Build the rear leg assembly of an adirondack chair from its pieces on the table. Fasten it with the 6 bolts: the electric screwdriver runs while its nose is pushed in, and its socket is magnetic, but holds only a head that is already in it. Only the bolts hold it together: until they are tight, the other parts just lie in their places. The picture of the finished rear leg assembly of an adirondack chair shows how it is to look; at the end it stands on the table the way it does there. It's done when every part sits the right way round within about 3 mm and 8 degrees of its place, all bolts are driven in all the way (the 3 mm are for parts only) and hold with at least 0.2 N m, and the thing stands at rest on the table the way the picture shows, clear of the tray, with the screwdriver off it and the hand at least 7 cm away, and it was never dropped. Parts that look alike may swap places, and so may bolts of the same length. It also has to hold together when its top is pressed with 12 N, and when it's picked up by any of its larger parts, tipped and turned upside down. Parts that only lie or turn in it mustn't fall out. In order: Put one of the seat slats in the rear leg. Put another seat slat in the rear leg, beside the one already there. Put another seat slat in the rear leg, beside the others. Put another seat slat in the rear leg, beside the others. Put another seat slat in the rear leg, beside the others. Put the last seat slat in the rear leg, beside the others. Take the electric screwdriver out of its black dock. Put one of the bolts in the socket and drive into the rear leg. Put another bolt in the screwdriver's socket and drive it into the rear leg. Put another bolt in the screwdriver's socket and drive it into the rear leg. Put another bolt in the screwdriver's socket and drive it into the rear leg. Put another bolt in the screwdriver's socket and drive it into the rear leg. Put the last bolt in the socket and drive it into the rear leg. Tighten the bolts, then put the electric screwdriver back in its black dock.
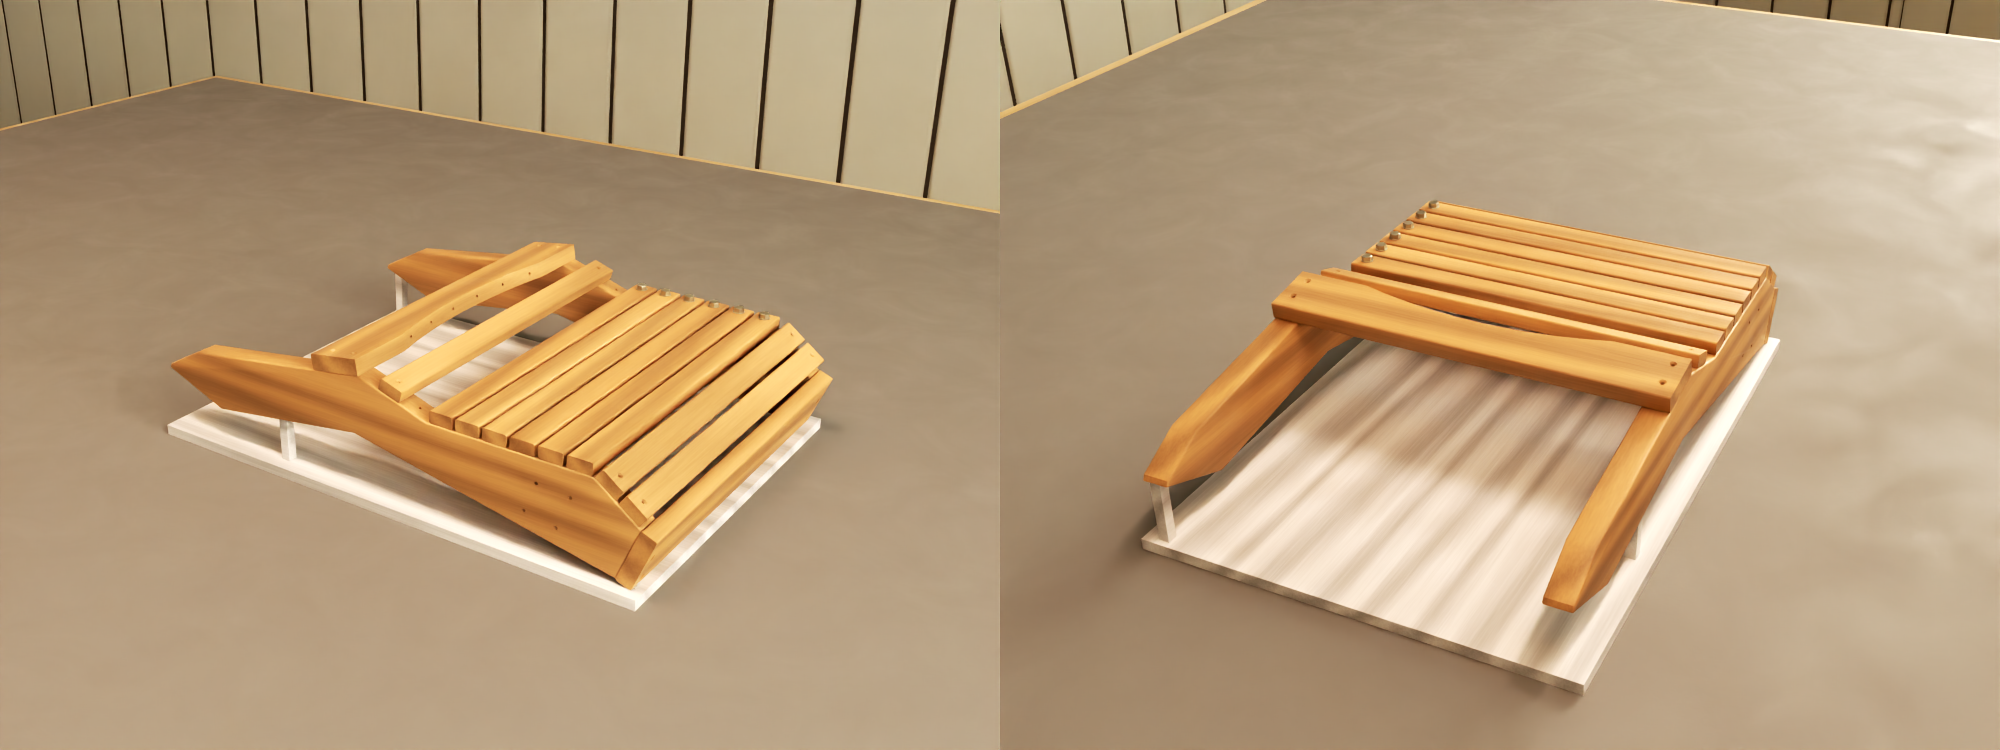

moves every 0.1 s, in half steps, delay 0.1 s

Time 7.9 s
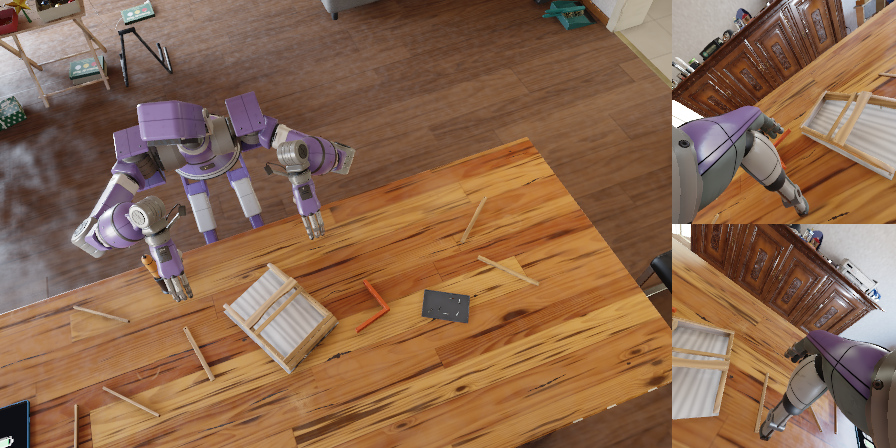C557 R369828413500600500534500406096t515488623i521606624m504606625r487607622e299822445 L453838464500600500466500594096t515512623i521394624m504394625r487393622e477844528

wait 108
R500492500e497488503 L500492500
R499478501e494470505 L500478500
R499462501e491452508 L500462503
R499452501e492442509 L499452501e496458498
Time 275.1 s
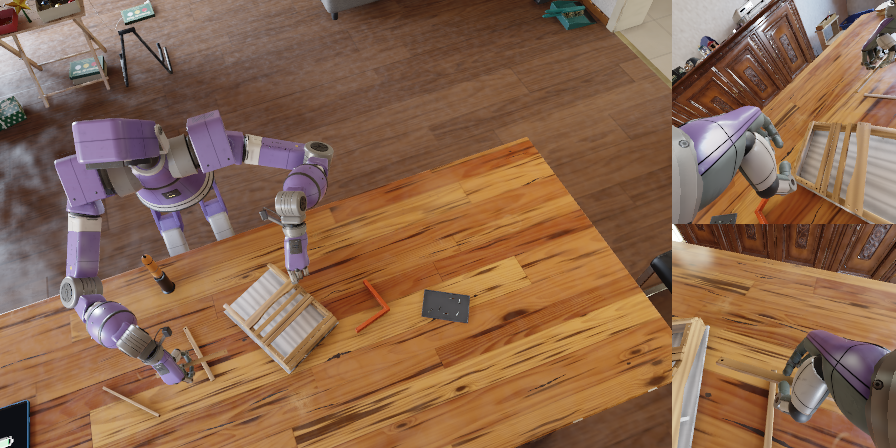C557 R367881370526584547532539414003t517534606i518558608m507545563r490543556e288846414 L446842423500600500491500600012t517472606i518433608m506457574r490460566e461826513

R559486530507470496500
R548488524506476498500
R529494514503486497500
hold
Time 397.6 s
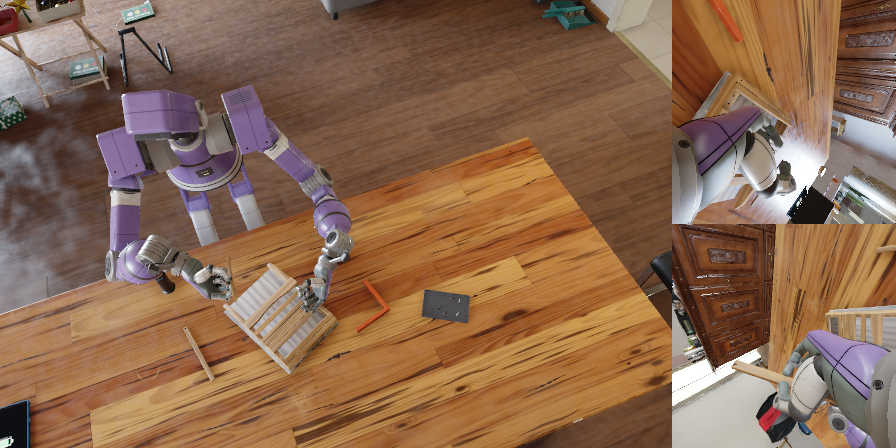C557 R414796395598479496517586453003t518533607i518558608m507545563r490543556e317839430 L445865408422483440483413547012t517472606i518433608m506457574r490460566e456866520

R500414500
R500428500
R500450500
R499474499e500478492
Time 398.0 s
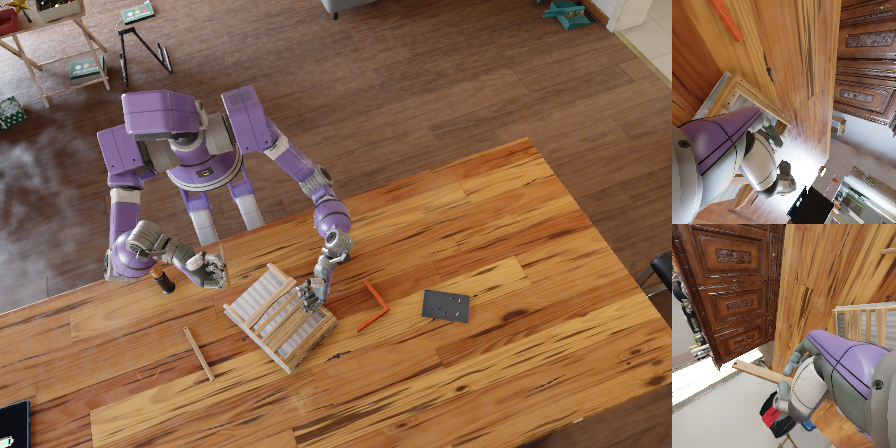C557 R414782395598479496517587453003t518533607i518558608m507545563r490543556e321831426 L445866408422483440483413547012t517472606i518433608m506457574r490460566e456866520

R500490500
hold
hold
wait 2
B499504500
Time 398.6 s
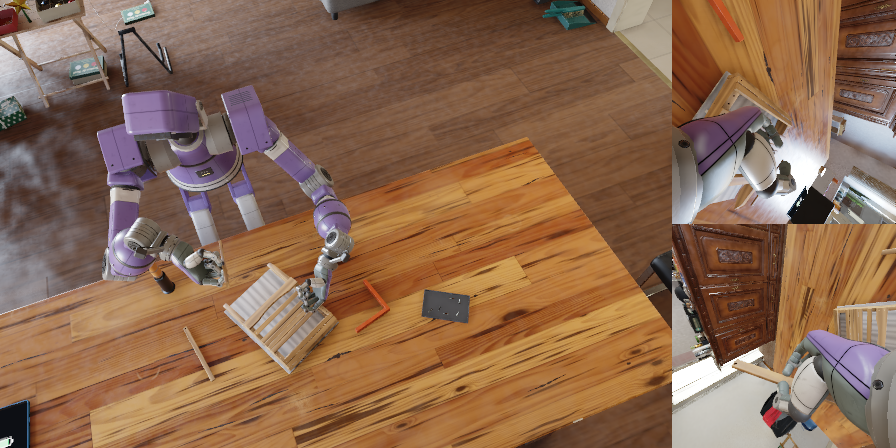C557 R414780395598479496517586453003t518533607i518558608m507545563r490543556e321828425 L445865408422483440483413547012t517472606i518433608m506457574r490460566e456866520

B497511500
B496518500
B494525500
B493530500
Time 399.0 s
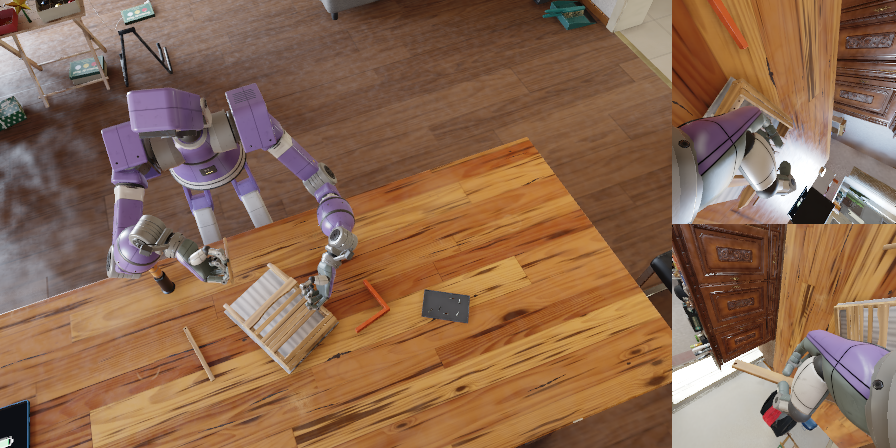C557 R419780399598479496517586453003t518533607i518558608m507545563r490543556e327828429 L451865412422483440483413547012t517472606i518433608m506457574r490460566e462866524

B492533500
B492535500
Rt500505497 B492537500
B492536500
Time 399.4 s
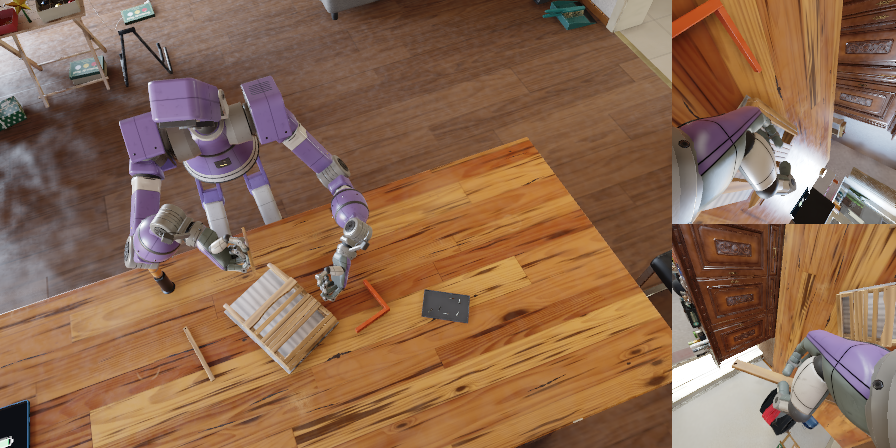C557 R430780406598479496517586453003t518533607i518558608m507545563r490543556e336828435 L461865419422483440483413547012t517472606i518433608m506457574r490460566e471866530

B492534500
B492530500
B493526500
B495520501
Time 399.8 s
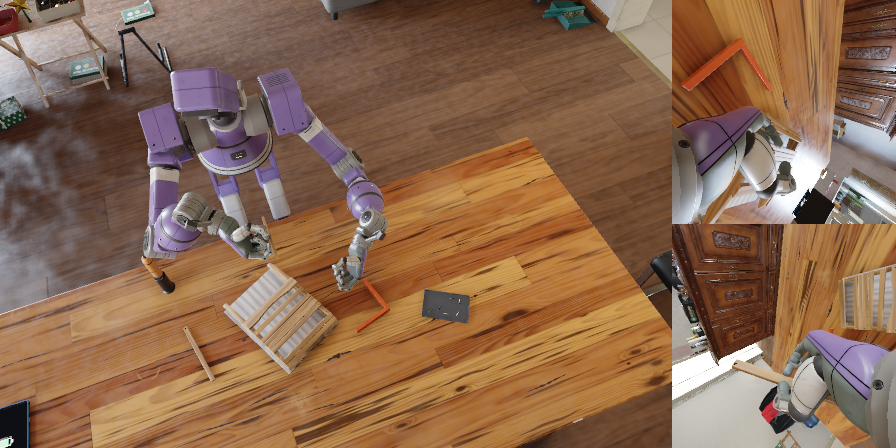C557 R443780414598479496517586453003t518533607i518558608m507545563r490543556e350828444 L474865427422483440483413547012t517472606i518433608m506457574r490460566e485866539

B497514501
B499507500
hold
hold
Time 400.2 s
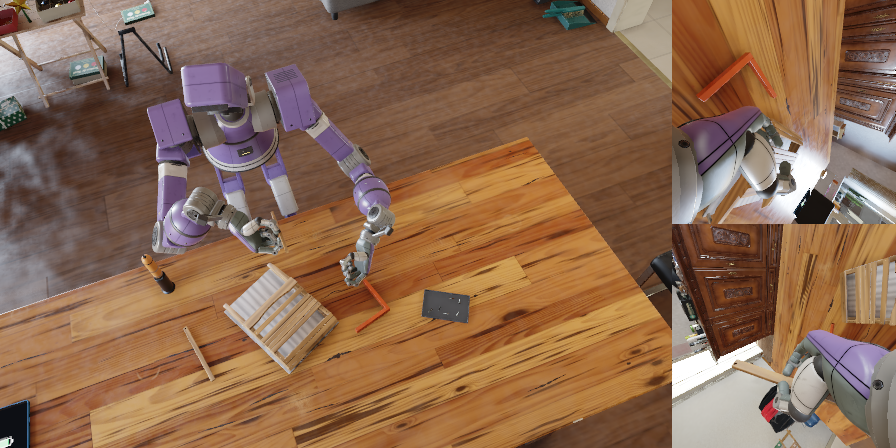C557 R446780416598479496517586453003t518533607i518558608m507545563r490543556e354828446 L478866429422483440483413547012t517472606i518433608m506457574r490460566e488866541

hold
hold
Ri501493496
hold
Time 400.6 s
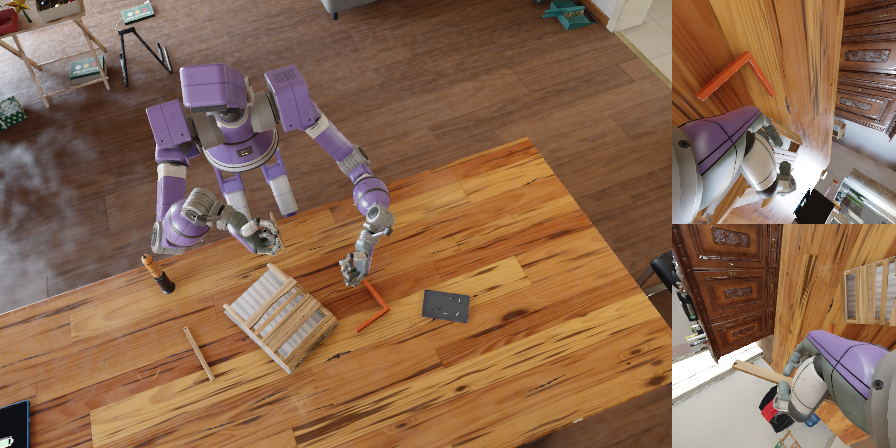C557 R446780416598479496517586453003t518533607i518558608m507545563r490543556e354828446 L478865429422483440483413547012t517472606i518433608m506457574r490460566e488866541

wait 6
R503510500 L500512500
R507528502 L501540501
R512554505 L500550503
R518578505 L500532503
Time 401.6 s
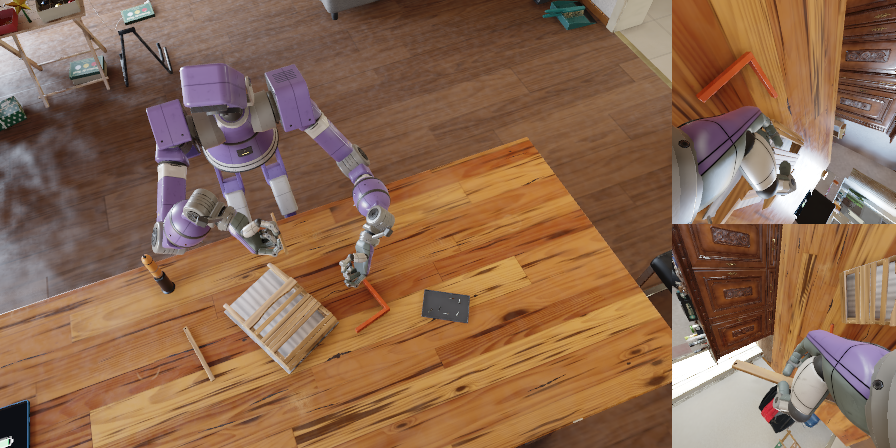C557 R446782416598479496517586453003t518533607i518558608m507545563r490543556e353829447 L478869429422483440483413547012t517472606i518433608m506457574r490460566e487867541

R522596507
R524602508
R522602510
R523604511e488558538
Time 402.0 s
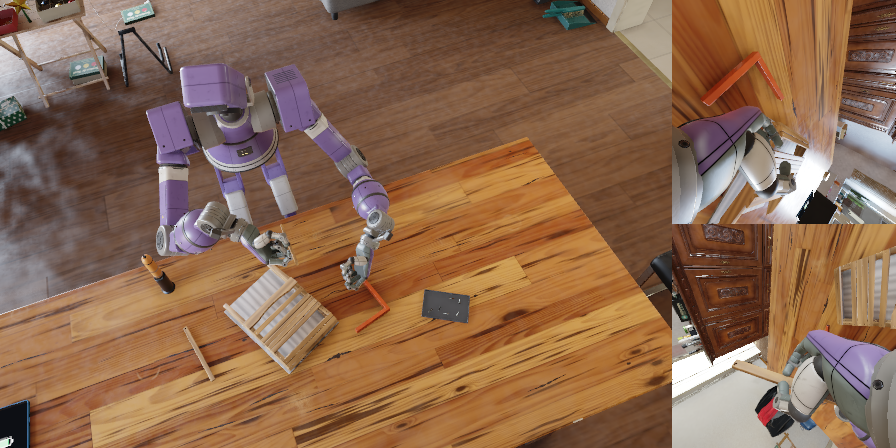C557 R451800417598479496517586453003t518533607i518558608m507545563r490543556e352842452 L478873430422483440483413547012t517472606i518433608m506457574r490460566e486868542

R522600510
R522598507
R524598508
R524598508e496542538
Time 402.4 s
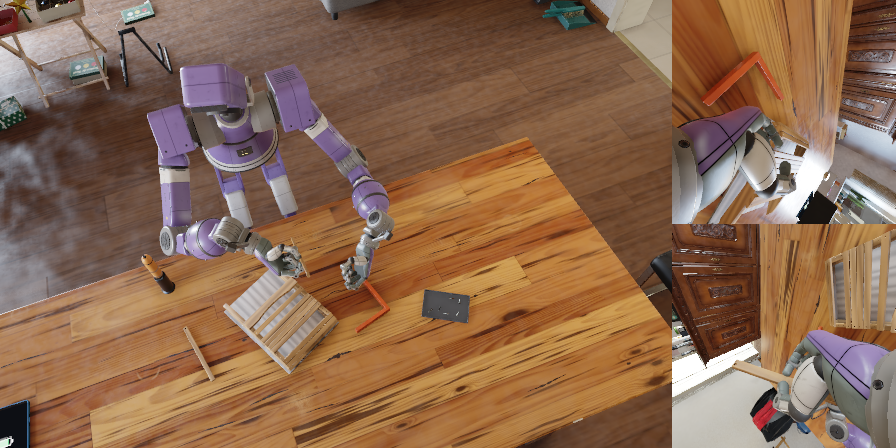C557 R456823420598479496517586453003t518533606i518558608m507545563r490543556e350856462 L478873430422483440483413547012t517472606i518433608m506457574r490460566e486868542

R524598508
R521598508
R522602510
R521596508e502526533
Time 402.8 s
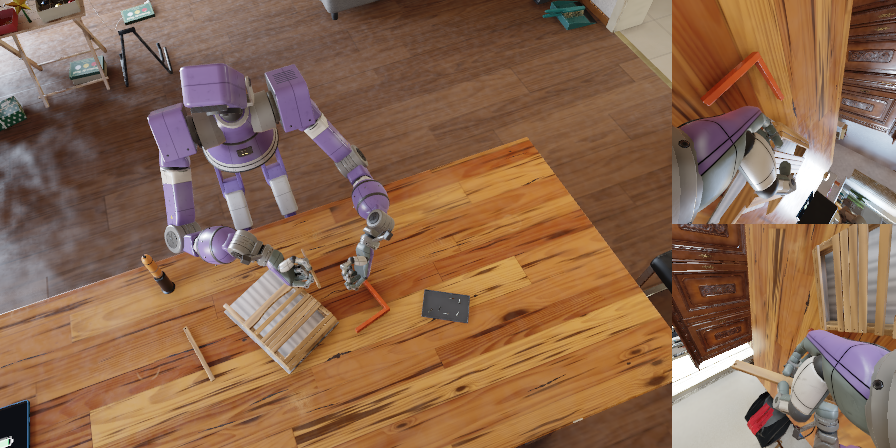C557 R461844421598479496517586453003t518533606i518558608m507545563r490543556e351863470 L478873430422483440483413547012t517472606i518433608m506457574r490460566e486868542

R521592508
R515574505
R512550505
R505522503
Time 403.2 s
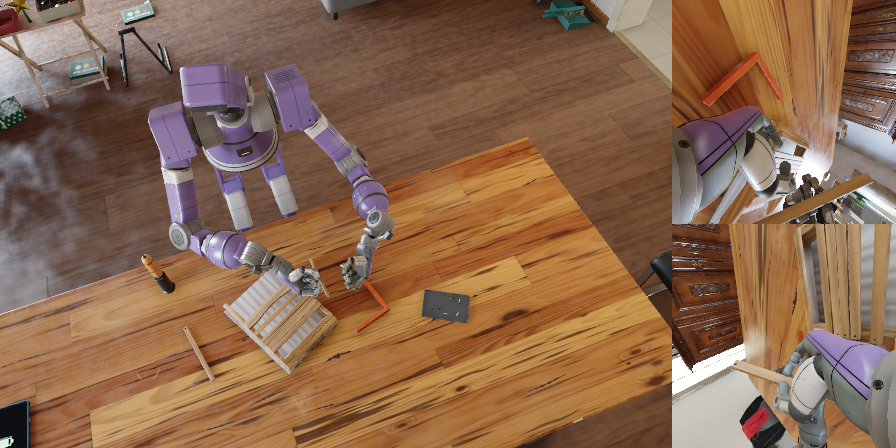C557 R464859423598479496517586453003t518533606i518558608m507545563r490543556e351866474 L478873430422483440483413547012t517472606i518433608m506457574r490460566e486867542

hold
Rt499505497
hold
hold
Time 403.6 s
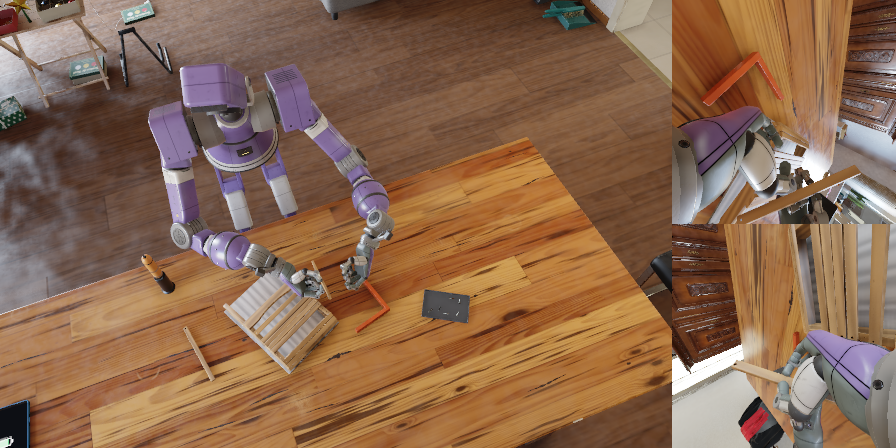C557 R465862423598479496517586453003t518533606i518558608m507545563r490543556e352867475 L478873430422483440483413547012t517472606i518433608m506457574r490460566e486867542

hold
hold
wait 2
Rt501505497
hold
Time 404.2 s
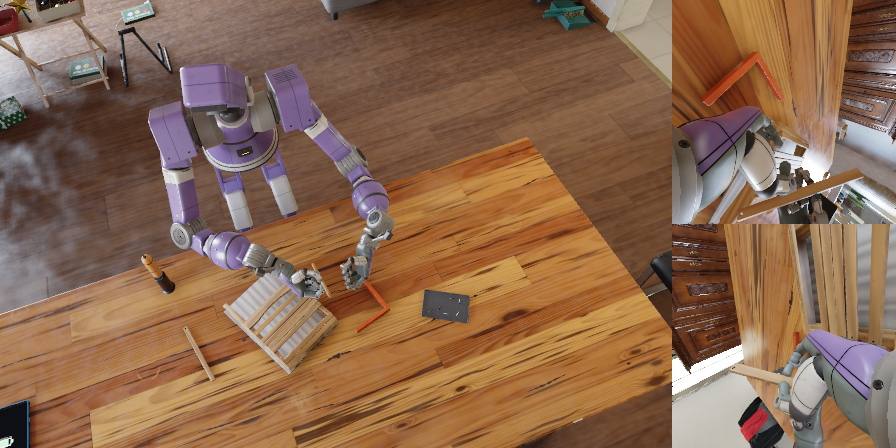C557 R465862423598479496517586453003t517533606i518558608m507545563r490543556e352867475 L478873430422483440483413547012t517472606i518433608m506457574r490460566e486867542

hold
hold
hold
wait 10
L496496498
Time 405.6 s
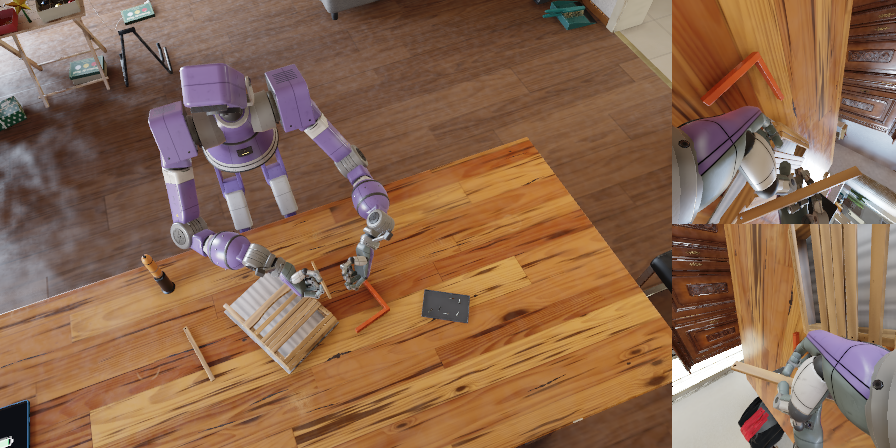C557 R465862423598479496517586453003t518533606i518558608m507545563r490543556e352867475 L478873430422483440483413547012t517472606i518433608m506457574r490460566e486867542

L485490498499498501500
L469484495499496501500
L455478495497496503500
L449472494497496503500
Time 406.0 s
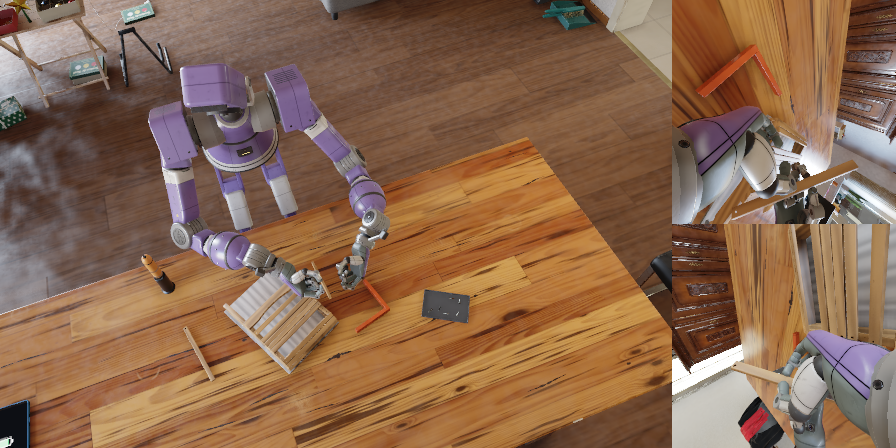C557 R465862423598479496517586453003t518533606i518558608m507545563r490543556e352867475 L474871429423482439483413547012t517472606i518433608m506457574r490460566e485868542

L449474494497494503500
L454480493
L462488491499498501500
L472494490
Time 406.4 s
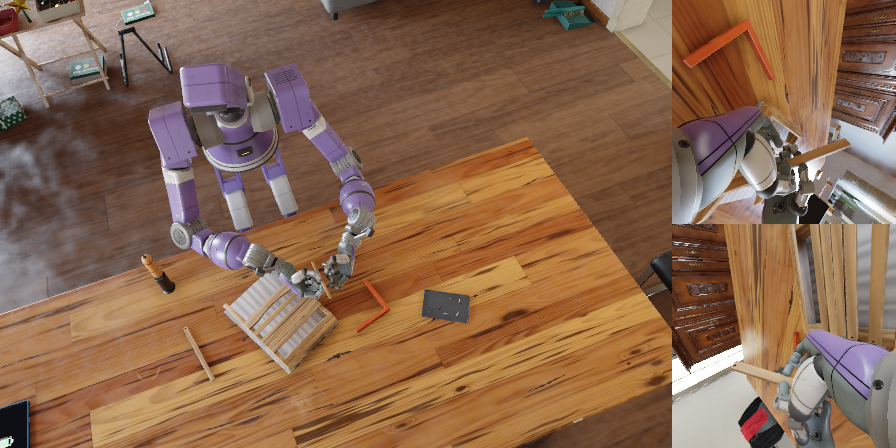C557 R465862423598479496517586453003t518533606i518558608m507545563r490543556e352867475 L464866428425480437482414548012t517472606i518433608m506457574r490460566e482870543

L479498492
L488498495
L493498498
hold
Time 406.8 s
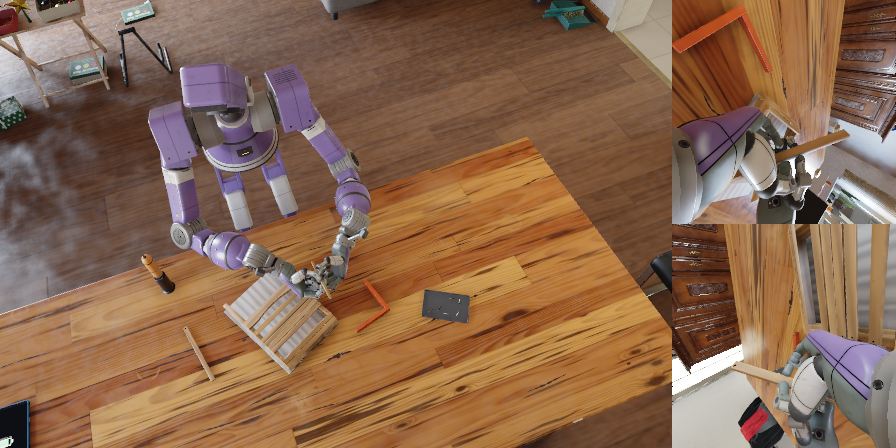C557 R465862423598479496517586453003t518533606i518558608m507545563r490543556e352867475 L460865426425480437482414548012t517472606i518433608m506457574r490460566e480871541

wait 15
L497502500
L496502498
hold
hold
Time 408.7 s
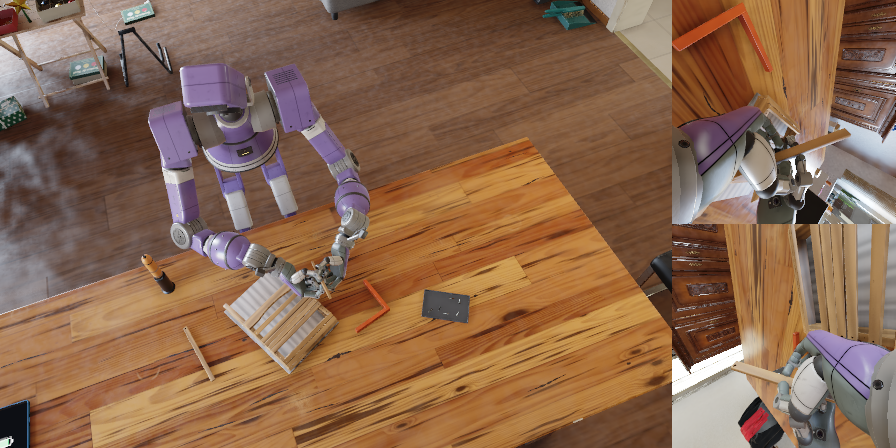C557 R465862423598479496517586453003t518533606i518558608m507545563r490543556e352867475 L460865426425480437482414548012t517472606i518433608m506457574r490460566e479871541

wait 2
Lt501500500i500501500
Lt501495500i500505500
hold
Li500505500
Lt500502500i501505500
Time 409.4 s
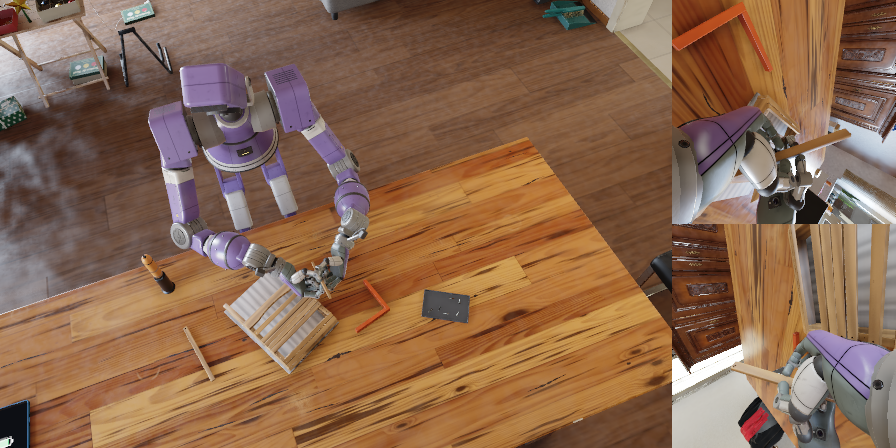C557 R465862423598479496517586453003t517533606i518558608m507545563r490543556e352867475 L459865426425480437482414548006t518469606i518438608m506457574r490460566e479871541

Li500501500
R500500500 Lt500499499i500502499m500500499r500500499
Lt501493498i501505497m500500497r500500497
Lt501491497i502507496
